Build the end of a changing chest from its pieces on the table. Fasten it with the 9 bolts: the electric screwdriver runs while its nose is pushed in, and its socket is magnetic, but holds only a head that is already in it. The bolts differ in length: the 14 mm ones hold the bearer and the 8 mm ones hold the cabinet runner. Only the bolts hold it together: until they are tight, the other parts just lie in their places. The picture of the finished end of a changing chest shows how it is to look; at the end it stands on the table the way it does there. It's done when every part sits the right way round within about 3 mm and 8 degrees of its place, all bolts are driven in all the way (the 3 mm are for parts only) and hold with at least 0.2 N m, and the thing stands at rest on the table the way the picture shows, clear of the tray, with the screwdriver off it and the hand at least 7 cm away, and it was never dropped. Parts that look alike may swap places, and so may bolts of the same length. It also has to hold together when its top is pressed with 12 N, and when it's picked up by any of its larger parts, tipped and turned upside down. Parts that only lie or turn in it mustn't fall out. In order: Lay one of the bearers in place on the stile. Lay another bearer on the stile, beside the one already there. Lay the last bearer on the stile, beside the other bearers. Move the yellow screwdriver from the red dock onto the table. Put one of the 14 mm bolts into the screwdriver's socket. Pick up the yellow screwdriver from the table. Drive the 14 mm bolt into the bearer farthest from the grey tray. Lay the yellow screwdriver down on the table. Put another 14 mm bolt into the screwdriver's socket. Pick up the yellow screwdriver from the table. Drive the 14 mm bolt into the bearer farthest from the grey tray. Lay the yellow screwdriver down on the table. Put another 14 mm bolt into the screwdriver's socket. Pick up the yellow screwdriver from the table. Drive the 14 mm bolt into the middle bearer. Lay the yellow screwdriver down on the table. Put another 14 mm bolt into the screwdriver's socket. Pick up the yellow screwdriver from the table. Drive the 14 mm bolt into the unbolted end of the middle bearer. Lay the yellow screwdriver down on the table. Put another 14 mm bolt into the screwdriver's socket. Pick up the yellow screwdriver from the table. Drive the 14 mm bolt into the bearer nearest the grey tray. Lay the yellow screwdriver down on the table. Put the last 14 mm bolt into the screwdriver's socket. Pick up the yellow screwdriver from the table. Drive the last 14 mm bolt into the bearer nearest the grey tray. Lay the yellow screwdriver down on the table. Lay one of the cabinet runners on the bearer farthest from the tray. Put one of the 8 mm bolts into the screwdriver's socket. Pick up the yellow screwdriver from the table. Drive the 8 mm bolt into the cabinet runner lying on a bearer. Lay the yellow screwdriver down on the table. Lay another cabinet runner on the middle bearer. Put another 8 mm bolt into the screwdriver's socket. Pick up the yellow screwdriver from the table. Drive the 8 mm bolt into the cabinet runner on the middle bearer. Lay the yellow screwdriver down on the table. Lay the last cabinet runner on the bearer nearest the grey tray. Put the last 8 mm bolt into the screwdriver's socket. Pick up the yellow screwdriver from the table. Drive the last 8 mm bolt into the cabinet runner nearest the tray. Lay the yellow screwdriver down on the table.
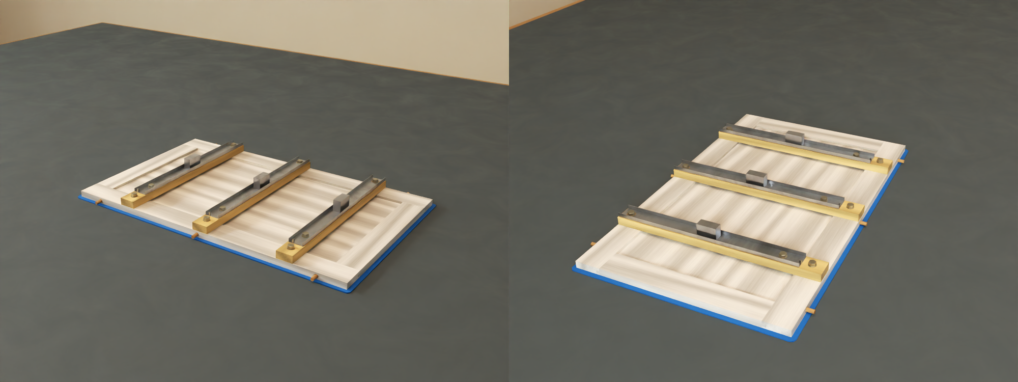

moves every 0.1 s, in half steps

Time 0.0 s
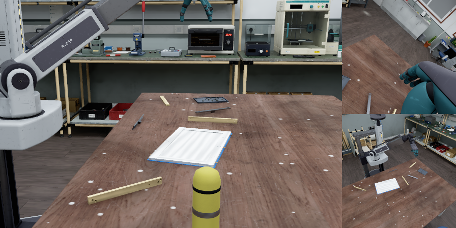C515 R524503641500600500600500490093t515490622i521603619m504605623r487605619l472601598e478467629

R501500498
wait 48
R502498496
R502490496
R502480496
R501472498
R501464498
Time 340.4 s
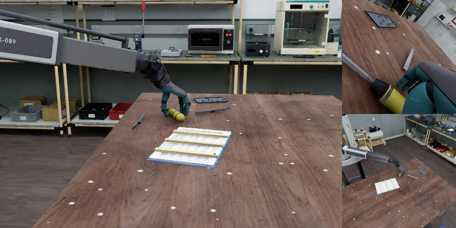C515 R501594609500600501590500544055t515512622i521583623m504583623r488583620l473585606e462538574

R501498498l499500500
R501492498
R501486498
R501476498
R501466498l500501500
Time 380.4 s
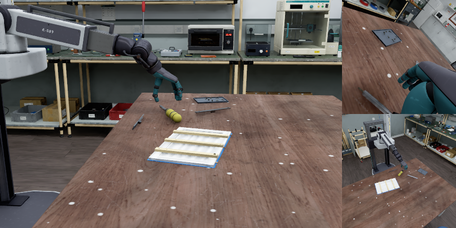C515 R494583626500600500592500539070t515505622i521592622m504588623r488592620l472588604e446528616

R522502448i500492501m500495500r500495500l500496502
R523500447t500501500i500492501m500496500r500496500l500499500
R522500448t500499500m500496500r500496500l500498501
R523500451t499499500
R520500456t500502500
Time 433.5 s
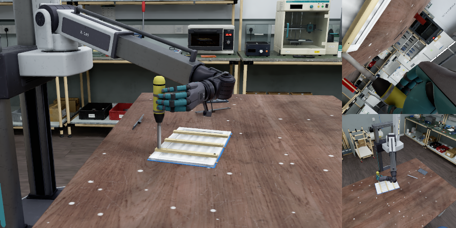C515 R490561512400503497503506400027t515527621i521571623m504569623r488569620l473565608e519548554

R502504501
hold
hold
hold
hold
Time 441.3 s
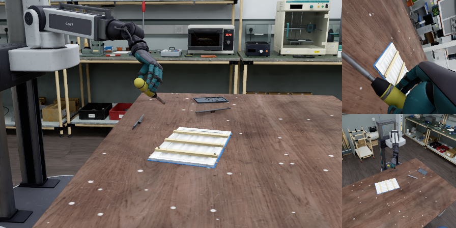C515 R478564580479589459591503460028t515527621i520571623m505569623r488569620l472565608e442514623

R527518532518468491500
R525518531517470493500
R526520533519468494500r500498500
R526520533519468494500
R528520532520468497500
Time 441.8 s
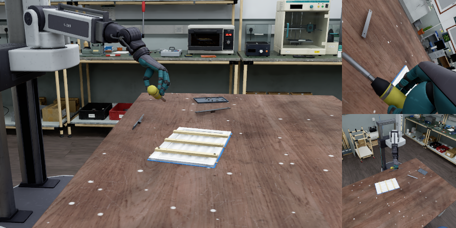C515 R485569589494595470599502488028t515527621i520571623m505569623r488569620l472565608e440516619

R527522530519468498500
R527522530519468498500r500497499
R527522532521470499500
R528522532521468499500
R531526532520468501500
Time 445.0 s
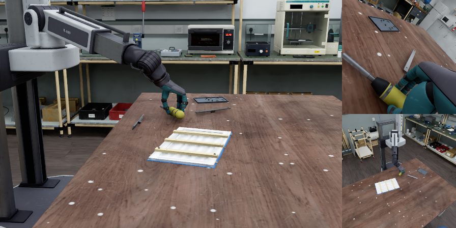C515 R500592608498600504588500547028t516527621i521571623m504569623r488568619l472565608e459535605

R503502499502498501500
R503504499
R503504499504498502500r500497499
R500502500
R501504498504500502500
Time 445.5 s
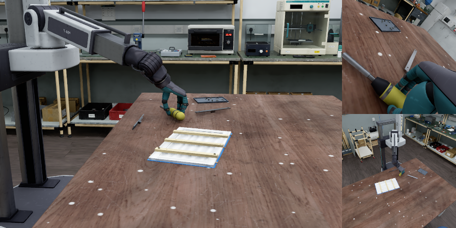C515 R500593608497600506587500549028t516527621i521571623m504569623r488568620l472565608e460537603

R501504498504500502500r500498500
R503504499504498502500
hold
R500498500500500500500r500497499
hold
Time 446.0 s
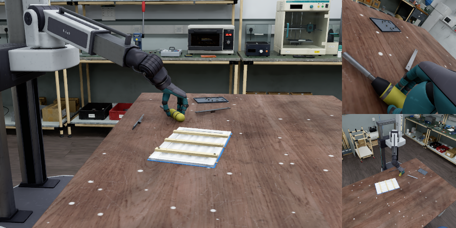C515 R500594608496600508587499549028t516527621i521571623m504569623r488568620l472565608e461538602

hold
hold
R502498501r501498500
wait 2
R500500500t500519493i500493499m500489496
Rt500506498i500498500m500496499r500499500
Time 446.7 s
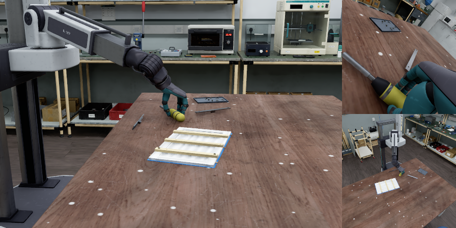C515 R500594608496600507587499549028t516527621i521571623m504569623r488569620l472565608e461538602

Rt500499500i500501500m500501500r499500500
Rr500501500l500501500
Ri500501500m500501500r500501500l500502500
Rt500499500i500501500r500502500
Rt500497500i500503500m500503500r500503500l500504500
Rt500494500i500505500m500505500r500506499l500506500
Rt499495500i500503500m500504499l500509500
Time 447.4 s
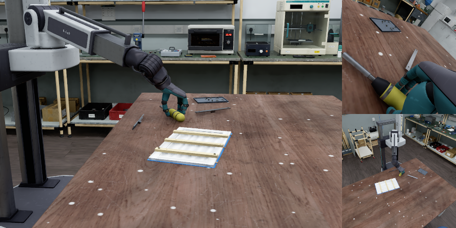C515 R500594608496600508587499549037t516522622i521576623m504574623r488573620l472570608e461538602

Rt499497500i500501500
Rr500502500l500506499
Rt500496500i500504500m500504500r500504500l500506499
Rt500492500i500507500m500507500r500508500l500508498
Ri500506500
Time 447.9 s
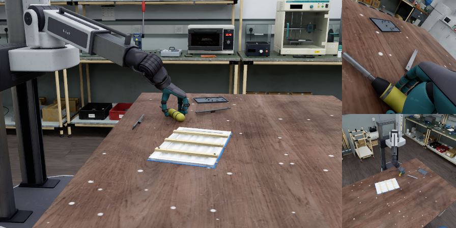C515 R500594608496600507587499549045t515518622i521579623m504578623r488578619l472579607e461538602

Ri500503500
hold
hold
R502496501
R502488501
R502476501497502501500
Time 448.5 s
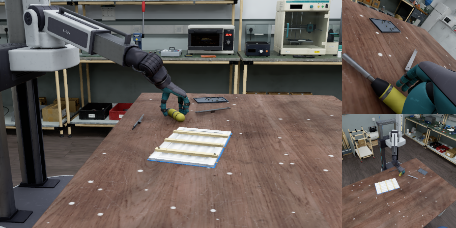C515 R500592608496600507587499549056t515512622i521583623m504583623r488584619l472584606e461536602

R502468501496504500500
R504464502493508496500
R504464505491510495500
R504474505491510495500
R505484503495508497500
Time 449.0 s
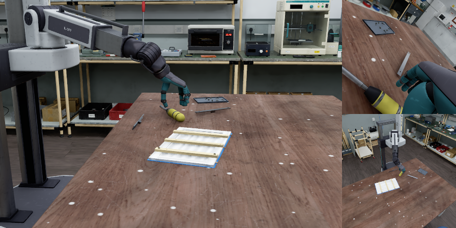C515 R501584609499600501590500543056t515512622i521583623m504583623r488584619l472584606e458529607

R504492502496504498500
hold
hold
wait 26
Rt500499501i500502500m500499500
Rt500494501i498507499m500487496r500492499l500498500
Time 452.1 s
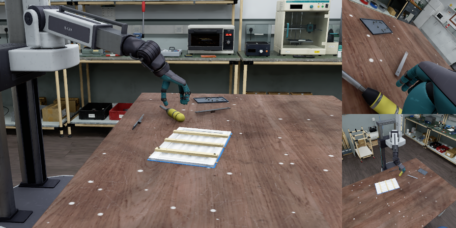C515 R501583609500600500591500541057t515512622i521584623m504583623r488584619l472584606e458528609

Rt500486501i496514497m501468485r500474492l502482501
Rt500482500i495517496m501463477r501459478l506462491
Rt500484499i496514496m502467468r503458464l508454473
Rm501482477r503474472l507466466
Ri499503499r501489484l504484475
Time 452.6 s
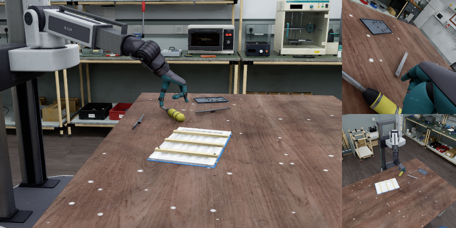C515 R501583609500600500591500541064t515493622i516602619m505541595r489538593l479541592e458528609

Rm500498496r501498496l502497490
Rr500498493l502499495
Rr501498494
Rr500499496
R504500505499502502500t500504500i500497501r500499498l500500499
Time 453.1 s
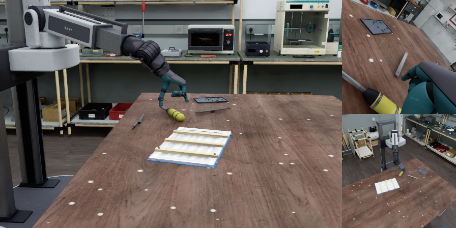C515 R501583609500600500591500541065t515490622i515604618m506537587r491532580l482532571e458528609

R511502514499506502500t500507500i500494502
R519502532499510502500t500510500i500492502
R531502554497518501500t500511500i500490503
R542500571495526502500t500510496i500491500
R547500580494528504500t500512489i500491496
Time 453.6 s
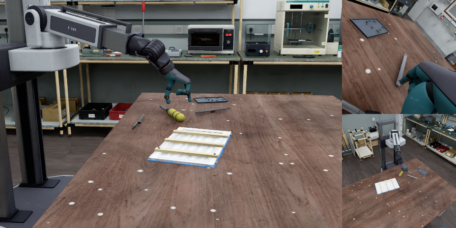C515 R506583618498600498595502531048t515502622i515594621m506537587r491531579l482532571e462527622

R549502584496528503500t500510487i499491490
R550504586496530503500t501509489i500491486
R549504584496530503500t501508493i501490488
R549502584496530503500t501509495i502490493
R549502584496530503500t501510496i502490497
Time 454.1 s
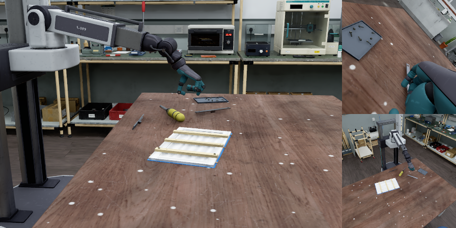C515 R519584640494600495600506504025t516517607i516579607m506536587r491531579l482532571e473527647

R549500584495530504500t501511498i501491499
R549500584497530505500t501511499i501491499
R550502582498528504500t501509499
R549504581498528504500i501495499
R546506577498528504500t500503500i501495499
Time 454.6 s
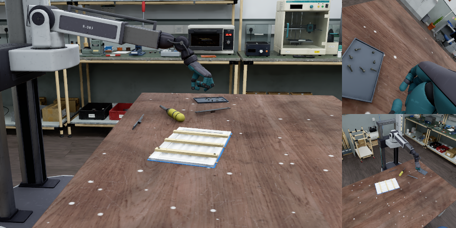C515 R533584665488599494596511474003t518533604i518566605m506536587r491531579l482532571e487527672

R541510566498524504500t499494500i500497499m500500499r500500498l501500500
R530520547498518504500t500497499i501494498m501499496r500499496l501500497
R518528527499510502500t500502498i501492497m501498496l502499496
R508526511t501505498i501493497m500498496r500499496l502499496
R502518501t501506498m500498496r500499496l502499496
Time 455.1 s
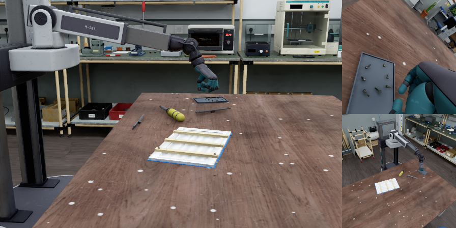C515 R540589676485599495591512461000t518534602i519557602m507535583r491531576l483531567e496531685

Rt500500501i499505502m500501503r500501502l500501502
Rt500499502i499506503m500501503l499502505
hold
Rm500501502l499501502
Rl500500501
Rl500500501
hold
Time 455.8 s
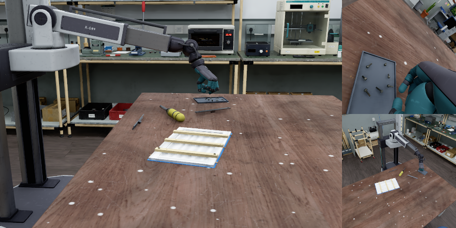C515 R540590676485599495591512461000t518534604i519562604m507536586r491532578l482533569e496532685

hold
hold
R500500500
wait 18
R504504502
R506508505
R509514513502502501500
R511520522
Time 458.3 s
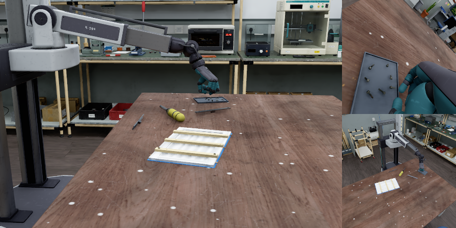C515 R540591677485599495591512461000t518534604i519562604m507536586r491532578l482532570e497533686

R513524522500502500500
R511526519
R505524512
R503520504
R501514498
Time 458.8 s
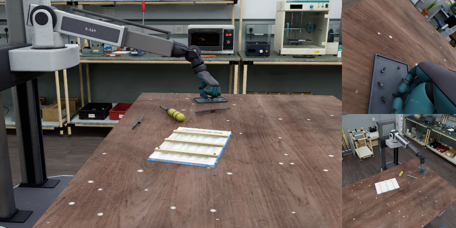C515 R543598682485599495591512460000t518534604i519562604m507536586r491532578l482532570e500539690

R501508498
R501504498
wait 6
R500504500i499501501
hold
hold
Rt500501500i500500501
Rt500503499i501497499m500500499r500499498l501500499
Rt500506498i501495498m500498496r500499496l501499496
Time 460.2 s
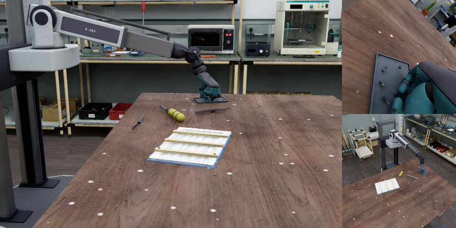C515 R543599682485599495591512460000t518535604i519561604m507536586r491532578l482532570e500540690

Rt500507497i501494497l502499496
R501502498t500505498i500496498m500498496r500499496l502499496
R501502498t500504499i500497499m500498496r500499496l501500496
Rm500499496r500499496l501499496
R501502498t500503499i500497499m500499496r500499496l501499496
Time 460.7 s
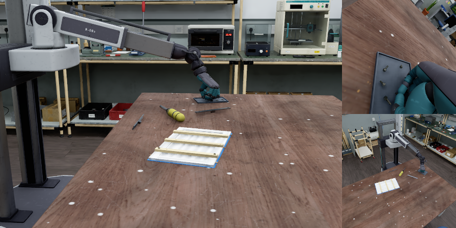C515 R543600682485599495591512460000t518542602i520555601m507533580r491530573l483531563e500540690

R501502498t500503499m500499496r500499496l501500496
R499504497t501504499i501496499m500499496r500499496l500500497
Rm500499496r500499496l500500498
R501504498m500499496r500500496l500500498
Rt500504498m500500497r500500496
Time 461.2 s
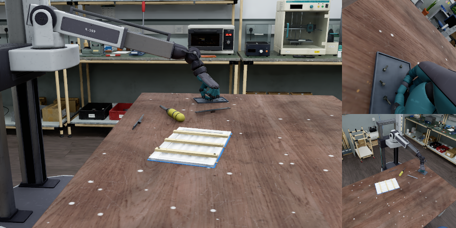C515 R543600682485599495591512460000t518543602i520554602m507532574r492529568l484531558e500540690

R500506500m500500497r500500496
Rr500500496
R501504498m500501498
hold
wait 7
R500498500t501503499i500498499
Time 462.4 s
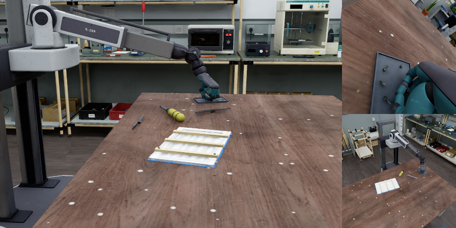C515 R543600682485599495591512460000t518543602i520554602m507533570r492529565l483531556e500540690

R500492500
R501484498
R501480498t500502499i500498499
R499480497
R501482498t500503499
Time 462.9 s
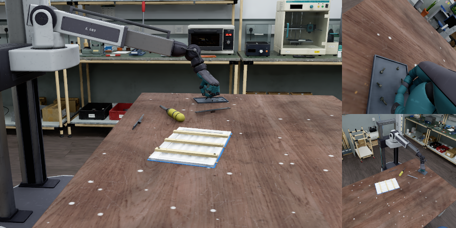C515 R543597682485599495591512460000t518543603i520554602m507533570r492529565l483531556e500537690

R501488498m500500501l500500502
R501494498r500501499
hold
Rm500500501
Rl501500502
Rm500500501
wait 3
R501498498
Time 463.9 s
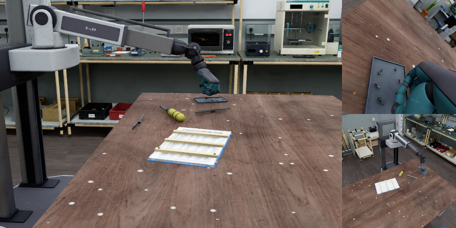C515 R543594682485599495591512460000t518543603i520554602m507532572r492529565l483531558e500536690

R501490498m500500501
R499482497
R494476495502498501500
R488478487504496502500
R483486480504492502500
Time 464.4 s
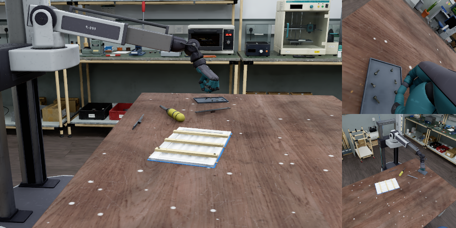C515 R542590681484599496591513461000t518543603i520554602m507532572r492529565l483531558e498531688

R478494477505490503500
R474498476507490504500
R473498473507488504500
R473500473504488505500
R474500471504488505500
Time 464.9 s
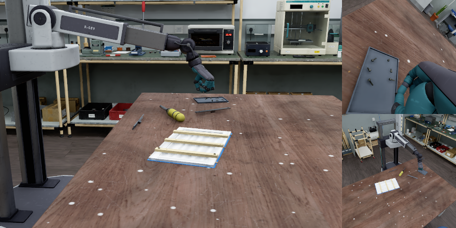C515 R535589674482598499594517471000t518543603i520554602m507532572r492529565l483531558e492530679

R473502473506488505500
R472500472506488505500
R472500472506488505500
R472500472507490504500
R472500472506488505500
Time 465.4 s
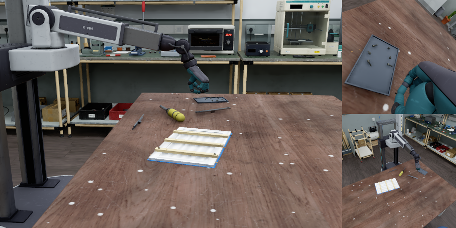C515 R527589667478597502596522483000t518543603i520554602m507532572r492529565l483531558e486529669

R470500471506488505500
R470500471506488505500
R470500471506488505500
R470500471505486507500
R468502470505486507500
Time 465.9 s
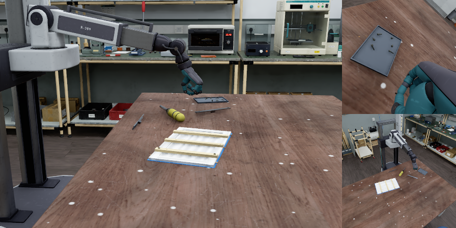C515 R518589660472596504596528496000t518543603i520554602m507532572r492529565l483531558e481528659

R471502469505488507500
R469502468505488507500
R469500468505486507500
R467500468504486506500
R467500468504486506500t500502498
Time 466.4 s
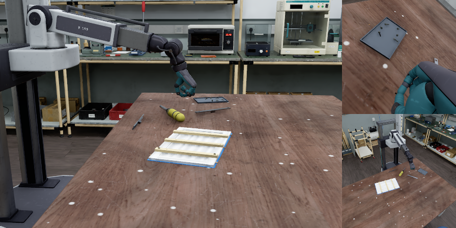C515 R509589652466594505594533509000t518543603i520554602m507532572r492529565l483531558e477528649

R467500468505486507500
R465500467504486509500
R465500467504484509500
R465502467504484509500t500503498
R464502466504484509500
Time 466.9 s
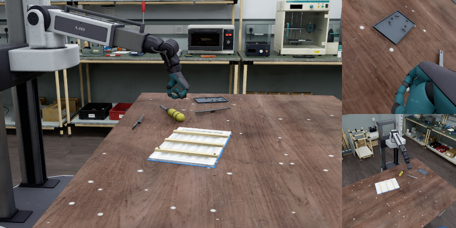C515 R501589644460592504590538522000t518543603i520554602m507532572r492529565l483531558e473528639

R461500462503484511500
R463500463503484511500
R464504466503484511500
R471508474503488508500
R482508482502492505500
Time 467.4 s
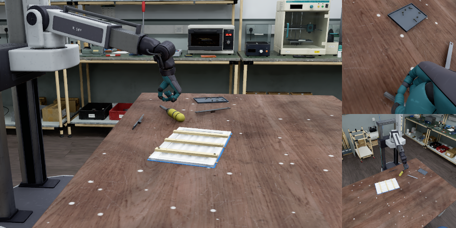C515 R489590634452588500582544537000t518543603i520554602m507532573r492529565l483531558e470529630

R493506492
R497504496501498503500
hold
hold
hold
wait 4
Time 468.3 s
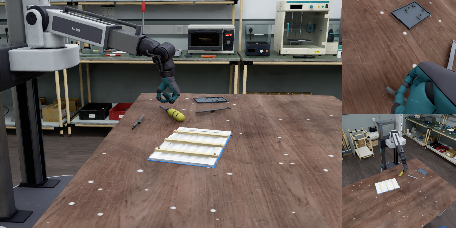C515 R488591633451587500580545539000t518543603i520554602m507532573r492529565l483531558e470530629

R500502504498500504500
R499502511496500507500
R496504516494500512500
R494504521492500516500
R493506523491500518500
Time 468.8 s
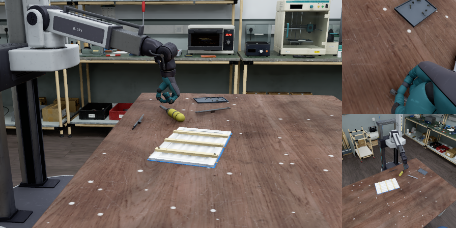C515 R487591636444583496576554536000t518543603i520554602m507532573r492529565l483531558e473530634

R493506523491500518500
R494506521494498517500
R494508520495500513500
R495514515496500507500
R496518512498500504500
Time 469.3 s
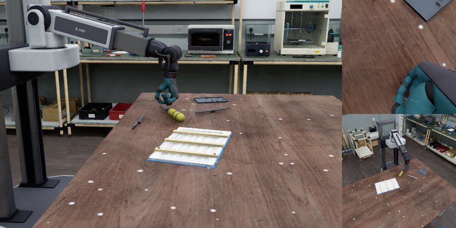C515 R484594642434574491569565533000t518543603i520554602m507532573r492529565l483531558e477533641

R500516504
R501514498
R503508495
R503502495
hold
